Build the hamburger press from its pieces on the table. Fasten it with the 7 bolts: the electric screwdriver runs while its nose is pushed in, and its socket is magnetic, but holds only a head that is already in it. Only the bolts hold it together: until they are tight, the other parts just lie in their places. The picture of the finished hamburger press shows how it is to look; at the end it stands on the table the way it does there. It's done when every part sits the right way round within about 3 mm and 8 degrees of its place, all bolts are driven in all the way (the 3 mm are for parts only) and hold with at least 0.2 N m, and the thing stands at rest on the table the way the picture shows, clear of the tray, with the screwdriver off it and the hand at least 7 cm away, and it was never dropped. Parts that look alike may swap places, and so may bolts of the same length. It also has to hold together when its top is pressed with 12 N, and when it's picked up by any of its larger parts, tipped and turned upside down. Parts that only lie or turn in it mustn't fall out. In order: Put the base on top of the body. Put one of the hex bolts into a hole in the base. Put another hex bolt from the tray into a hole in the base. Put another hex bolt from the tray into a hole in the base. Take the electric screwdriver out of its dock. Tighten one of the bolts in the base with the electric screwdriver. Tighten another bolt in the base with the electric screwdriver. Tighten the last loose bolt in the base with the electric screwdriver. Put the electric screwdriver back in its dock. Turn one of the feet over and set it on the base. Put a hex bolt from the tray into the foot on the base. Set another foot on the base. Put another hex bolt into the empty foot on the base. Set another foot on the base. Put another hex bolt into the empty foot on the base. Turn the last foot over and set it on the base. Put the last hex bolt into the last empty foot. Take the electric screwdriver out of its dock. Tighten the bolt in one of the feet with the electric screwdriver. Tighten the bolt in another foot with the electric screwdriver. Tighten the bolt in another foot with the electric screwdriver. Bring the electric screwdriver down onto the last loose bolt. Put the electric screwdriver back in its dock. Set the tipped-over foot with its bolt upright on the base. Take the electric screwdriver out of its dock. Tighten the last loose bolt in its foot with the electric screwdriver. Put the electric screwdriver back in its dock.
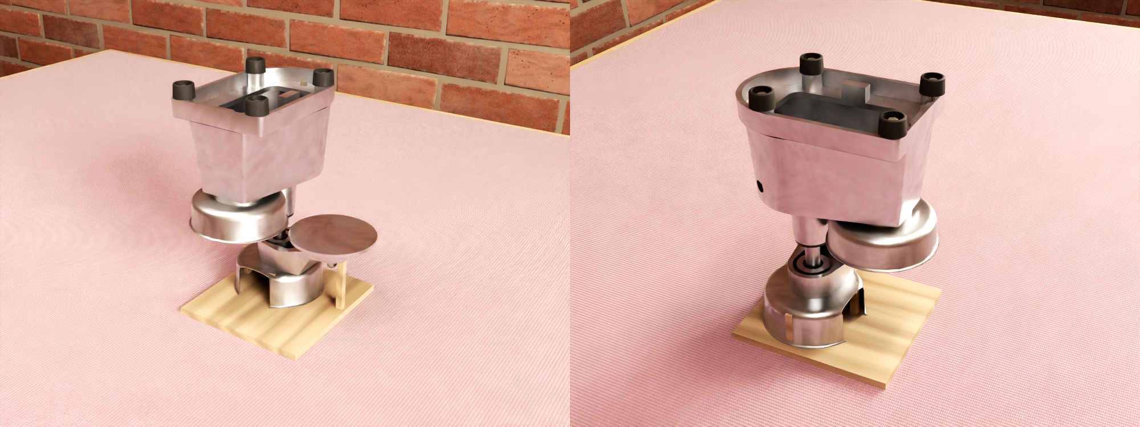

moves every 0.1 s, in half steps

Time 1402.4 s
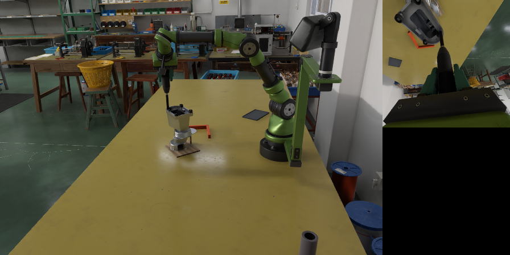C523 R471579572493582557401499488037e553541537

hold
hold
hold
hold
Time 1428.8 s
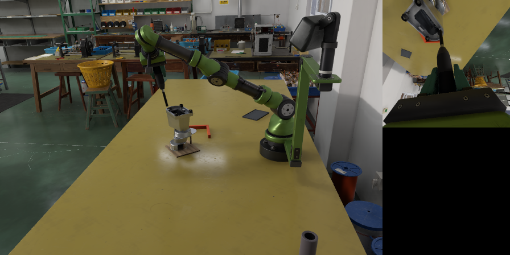C523 R465574569510579561401516495037e526569542

R536512512501484527500
R539512517498486530500
R542510520495486532500
R542512520496484534500
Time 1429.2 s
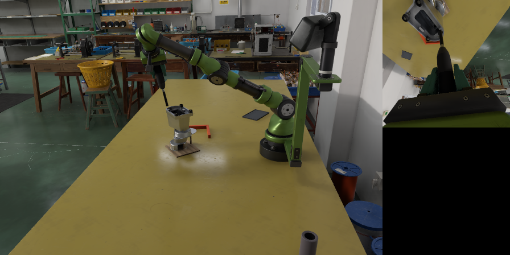C523 R466574570510580559401515496037e526568543

R544512519496484537500
R540514511
R519528492506476536500
hold
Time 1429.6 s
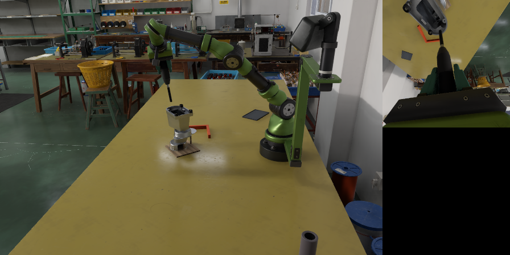C523 R471571576504581559400508496037e543549536

hold
R503506487
hold
R501498502
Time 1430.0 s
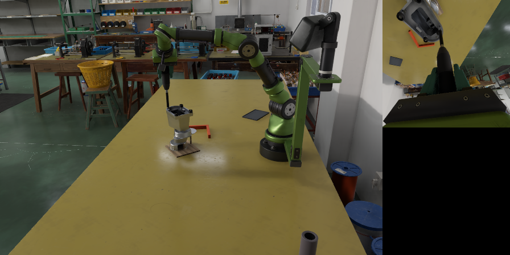C523 R471575572493582557401499489037e552542534

R498498504
R497498503
R499500498
R499500496
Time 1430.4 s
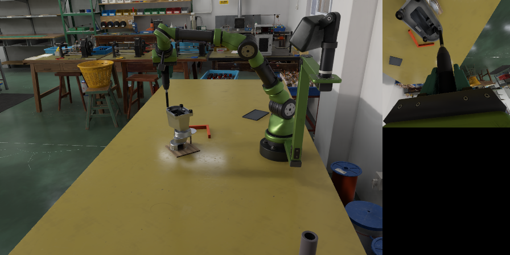C523 R471576573493582557401499489037e552543534

hold
R502498499
hold
R501498502
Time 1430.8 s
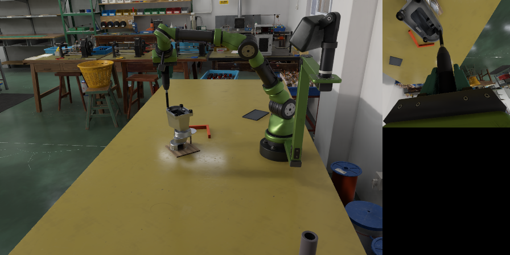C523 R471576572493582557401499489037e552543534

hold
hold
Re496506488
Re496506488
Re497506490
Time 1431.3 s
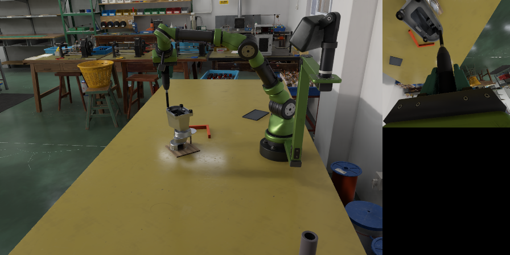C523 R471576573493582557401499489037e552543534

hold
R500498500500500500500
R500502500
R500508500
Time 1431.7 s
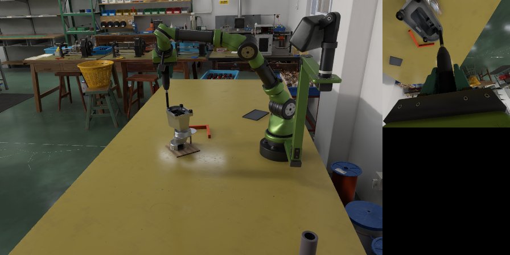C523 R471576573493582557401499489037e551543533

R500510500
R502510499
R500508497
R500506500
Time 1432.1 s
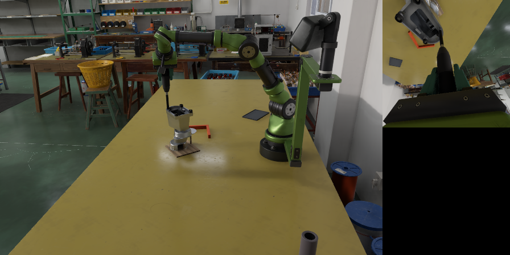C523 R471578572493582557401499489037e552543533

R500506500
R500508500
R500510500
R500510500
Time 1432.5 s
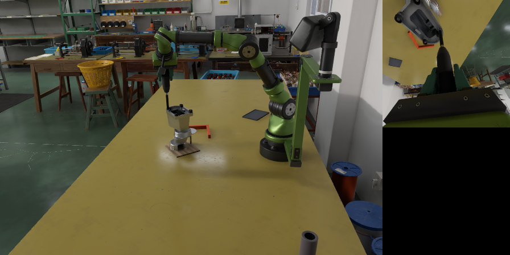C523 R471579572493582557401499489037e552543533

hold
R499510498
R500510500
R501510502
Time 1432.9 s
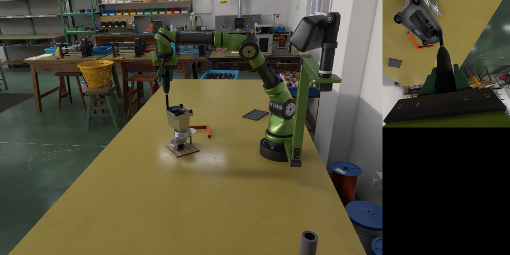C523 R471579572492582557401498489037e552543533

R500512500
hold
R500512500
R501514502
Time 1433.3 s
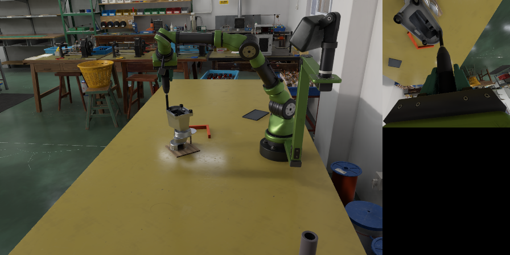C523 R471579572492582557401498489037e552543533

hold
hold
hold
hold
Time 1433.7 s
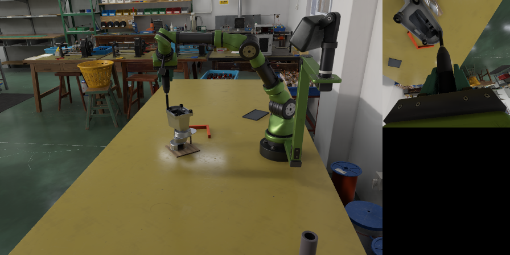C523 R471579573492582557401498489037e552543533

hold
hold
R500514497
hold
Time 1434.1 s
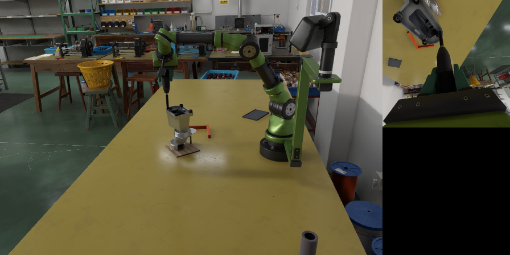C523 R471579573492582557401498489037e552543533

hold
hold
hold
hold
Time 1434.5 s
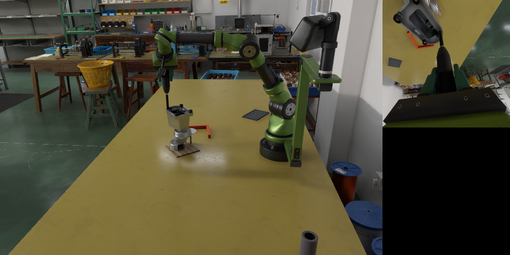C523 R471579573492582557401498489037e552543533

hold
hold
hold
hold
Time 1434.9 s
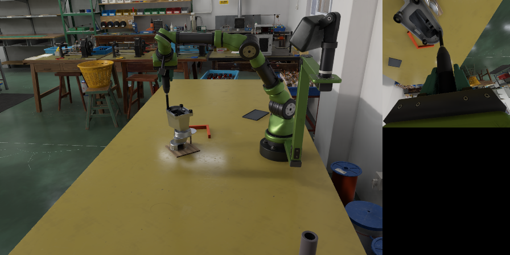C523 R471579572492582557401498489037e552543532

hold
R502512499
R500512500
hold
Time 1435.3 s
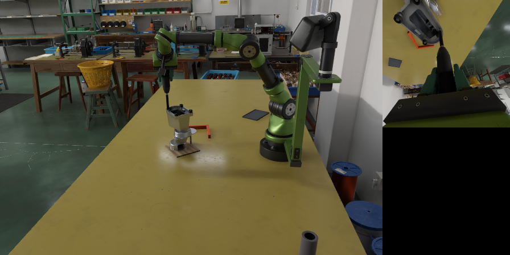C523 R471579572492582557401498489037e553543533

R500514500
hold
hold
hold
